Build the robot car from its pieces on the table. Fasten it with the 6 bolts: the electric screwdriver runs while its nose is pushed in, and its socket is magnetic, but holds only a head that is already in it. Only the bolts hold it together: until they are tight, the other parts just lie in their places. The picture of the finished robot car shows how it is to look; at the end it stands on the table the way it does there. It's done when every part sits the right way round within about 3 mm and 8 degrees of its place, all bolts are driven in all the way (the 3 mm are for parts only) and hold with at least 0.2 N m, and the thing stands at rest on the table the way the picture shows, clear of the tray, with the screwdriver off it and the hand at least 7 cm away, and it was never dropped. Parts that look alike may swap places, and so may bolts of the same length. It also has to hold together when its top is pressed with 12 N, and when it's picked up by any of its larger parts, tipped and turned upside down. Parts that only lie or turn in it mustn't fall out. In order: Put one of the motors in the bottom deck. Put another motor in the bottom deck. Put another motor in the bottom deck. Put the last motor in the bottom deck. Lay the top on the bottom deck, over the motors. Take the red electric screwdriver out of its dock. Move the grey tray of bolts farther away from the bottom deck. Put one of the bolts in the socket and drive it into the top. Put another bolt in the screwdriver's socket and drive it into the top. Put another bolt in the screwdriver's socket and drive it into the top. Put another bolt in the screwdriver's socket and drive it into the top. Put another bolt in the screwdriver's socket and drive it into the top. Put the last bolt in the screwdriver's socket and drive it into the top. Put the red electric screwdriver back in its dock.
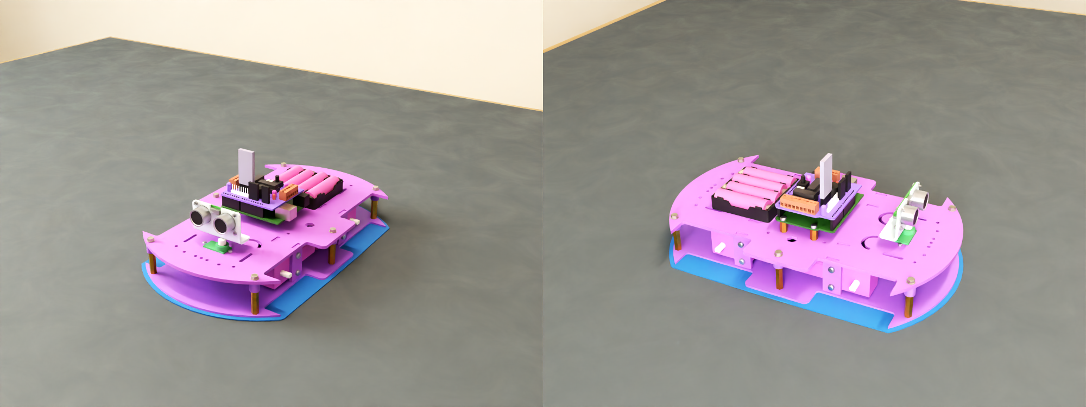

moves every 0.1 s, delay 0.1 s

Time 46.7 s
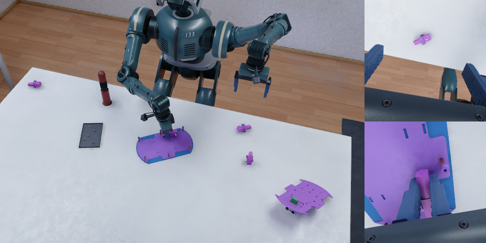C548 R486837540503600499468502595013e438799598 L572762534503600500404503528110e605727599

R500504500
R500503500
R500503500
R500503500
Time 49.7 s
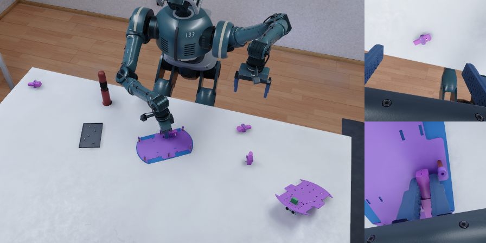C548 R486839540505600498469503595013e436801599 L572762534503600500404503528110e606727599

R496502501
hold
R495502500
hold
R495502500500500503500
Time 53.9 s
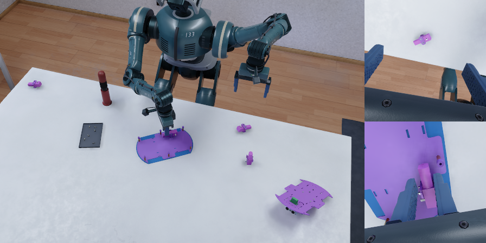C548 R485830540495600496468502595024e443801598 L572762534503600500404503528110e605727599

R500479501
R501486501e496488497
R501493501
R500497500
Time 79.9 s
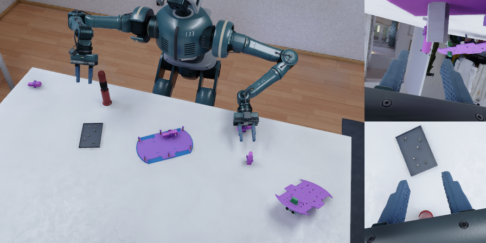C548 R392787576493582443401501514045e370766668 L575823522500525403600503501046e631790619

L501504486
L500503493500500500500
hold
hold
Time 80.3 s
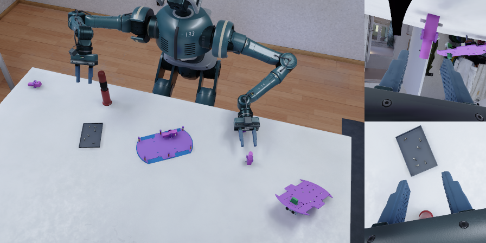C548 R392787576493582443401501514045e370766668 L576824517500525403600502501046e629792615

hold
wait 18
L501501497500500500486
L502503487
L502506478
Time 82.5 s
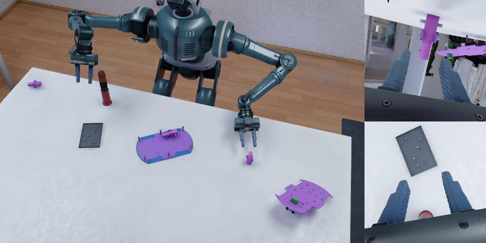C548 R392787576493582443401501514045e370766668 L576825516500525403600502501037e629793615

L500506477
L500505480
L501504484
L501504488
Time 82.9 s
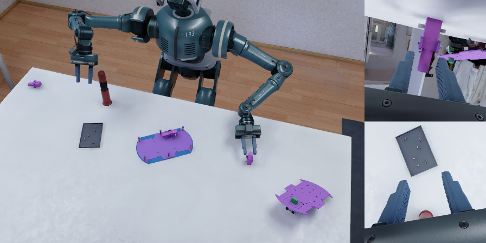C548 R392787576493582443401501514045e370766668 L576827506501525403600502501032e625801613

hold
hold
L500500500501500500468
hold
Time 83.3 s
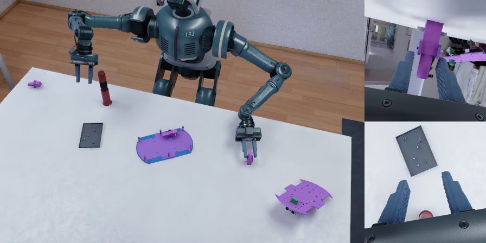C548 R392787576493582443401501514045e370766668 L577828504500525403600502501032e624804611

hold
hold
hold
hold
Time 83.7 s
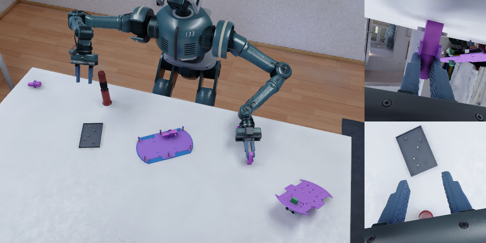C548 R392787576493582443401501514045e370766668 L577828504500526403600502501014e624803611

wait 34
L499492500
L498479500
L494466500502497501500
L488459500506492502500e494499481
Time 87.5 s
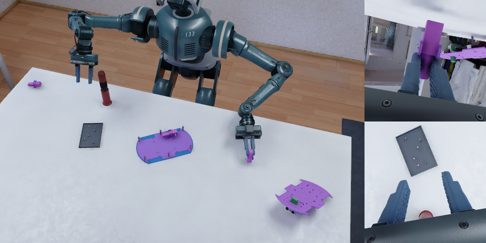C548 R392787576493582443401501514045e370766668 L576822504501526403600502502014e625801610

L479466502512486504500
L470481505517481506500
L463494507520478507500
L460501507521477508500
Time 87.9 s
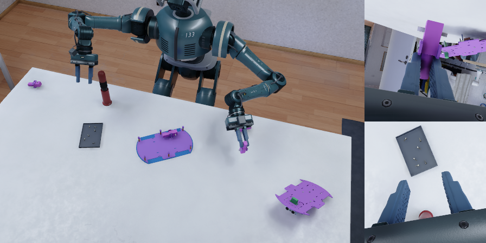C548 R392787576492582443401501514045e370767668 L566810505519544413597507525014e615807598

L464502507517480507500
L476502506511486505500
L486502504507491504500
L489502502506493504500
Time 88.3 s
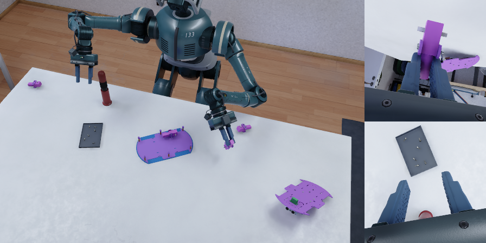C548 R392787576492582443401501514045e370767668 L553810508534564431587507549014e591814579

L488502502506493503500
L483500502505494503500e488486487
L483500502505494504500e508459482
L481502505508489507500e509442477
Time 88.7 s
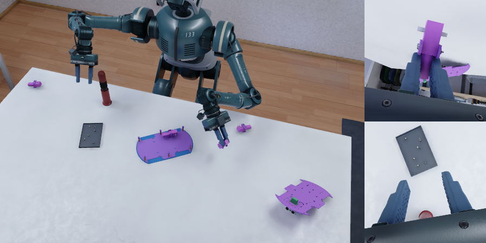C548 R392787576493582443401501514045e370767668 L546811508537571440582506557014e583811574

L473504508513482512500e492440475
L462503509514478515500e474451477
L457503509514476517500e467467482
Re500500500 L456504509513476519500e467479488
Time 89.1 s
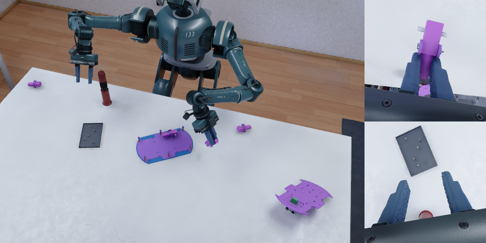C548 R392787576492582443401501514045e370767668 L534812511537585463562507578014e580788564

L455502508511477520500e470483491
R500499500e500497501 L453500507509477520500e474482494
L452502505508477521500e479485496
L451500504505477522500e484488498
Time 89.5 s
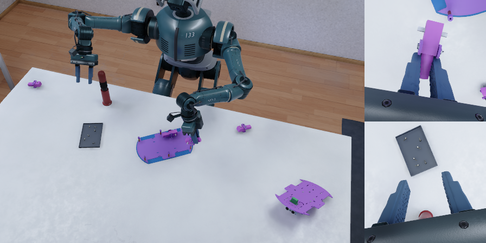C548 R392787576492582443401501514045e370767668 L515812513519597488530506595014e567780560

L451501504502477522500
L451502503501477522500
L453505502500477522500e495514500
L458508500500479521500
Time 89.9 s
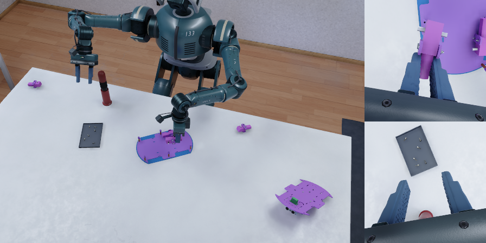C548 R392787576493582443401501514045e370766668 L495813515491599493494506600014e560779560

L464513501500482518500
L473515501500487513500
L483513501499492508500
L491508501499496504500
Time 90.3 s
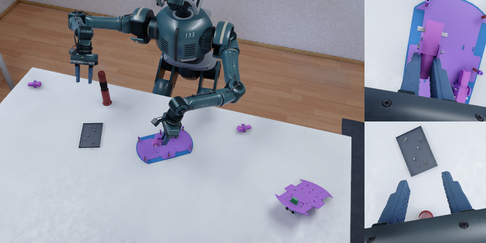C548 R392787576493582443401501514045e370767668 L482819515471595489470502595014e559786560

hold
hold
hold
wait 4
Le496510502
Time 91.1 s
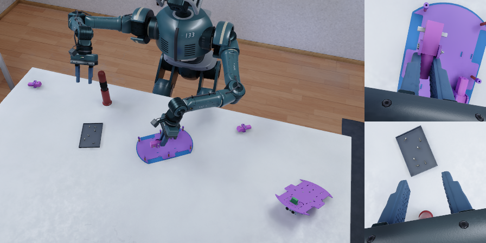C548 R392787576493582443401501514045e370767668 L481820516469594487468502595014e560788560

Le490520505
Le486525506
Le485524507
L500501499500500500500e482524508
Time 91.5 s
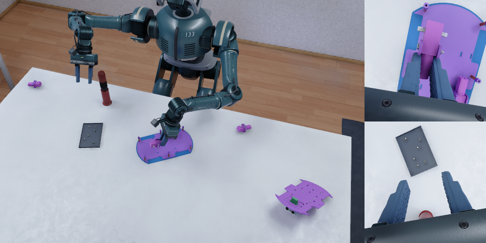C548 R392787576492582443401501514045e370766668 L481820516469594488468502595014e556795562

Le480522509
Le479521510
Le478518511
Le476516512
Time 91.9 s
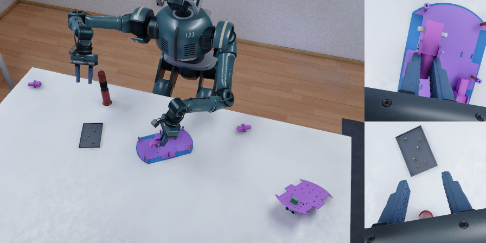C548 R392787576493582443401501514045e370767668 L481820515468594488468501595014e548804566

Le475514512
Le475512512
Le474509512
Le475507512
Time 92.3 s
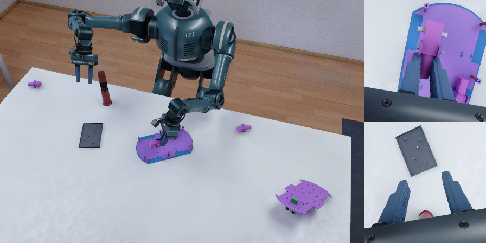C548 R392787576493582443401501514045e370767668 L481820515468594488468501595014e538810571

hold
hold
hold
hold
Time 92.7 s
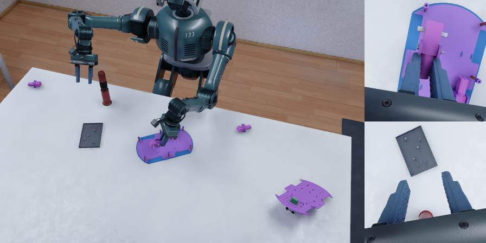C548 R392787576493582443401501514045e370767668 L481820516469594488468502595014e532812574

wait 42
L500501500
L500510500
L500521500500499501500
L500529500
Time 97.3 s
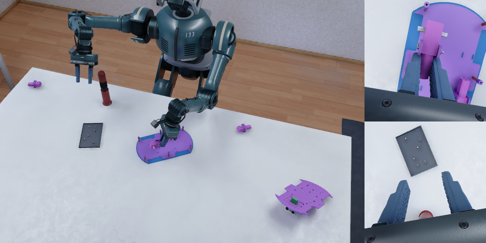C548 R392787576493582443401501514045e370767668 L481823516469594488468502595014e532813574

L499530501500500502500
L500524501500500501500
L501516500e500509507
L501507500
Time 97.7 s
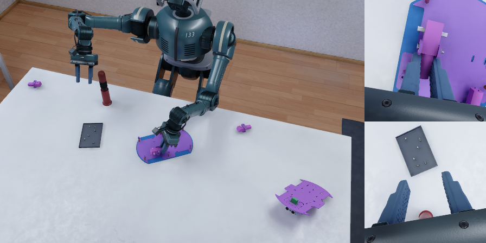C548 R392787576493582443401501514045e370767668 L481834516467594487467501594014e534819578

hold
L500500500
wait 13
L500501500
L500502499
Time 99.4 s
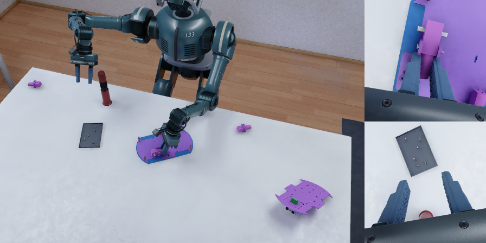C548 R392787576493582443401501514045e370767668 L481835516467594487467501594014e533820579

L500502499
L500502500
L500502500
L500502500
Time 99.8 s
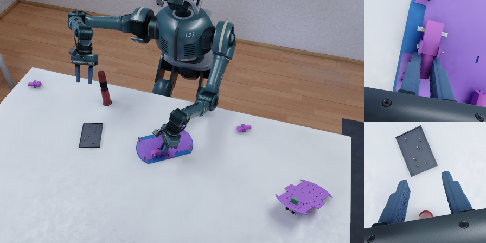C548 R392787576493582443401501514045e370767668 L481836516467594487467501594014e534820579

L500503499
L500500500
hold
hold
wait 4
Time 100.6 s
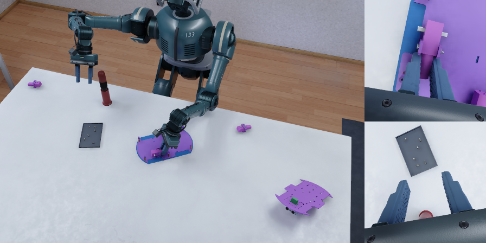C548 R392787576493582443401501514045e370767668 L481836516467594487467501594014e534820579

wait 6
L500501499
L501501499
L501502499499500500500
L500502500
L500502501500500500500
L500502502
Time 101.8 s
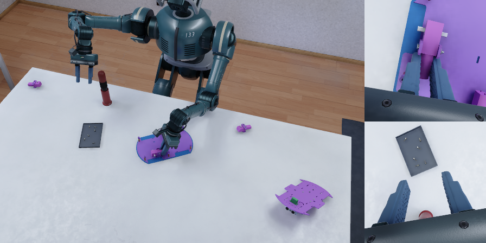C548 R392787576493582443401501514045e370767668 L481836515467593487467502594014e534821579

hold
L499502502
L499502503
hold
